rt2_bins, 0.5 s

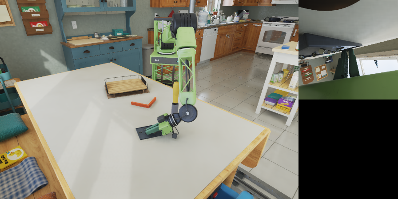R 1015 34 14, 18 -85 -49, 98 20 0, 6. Base. Camera 1741 220 600, -86 -20 -47, -22 98 -1

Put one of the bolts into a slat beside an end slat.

0 128 128 162 128 128 128 255 128 128 128
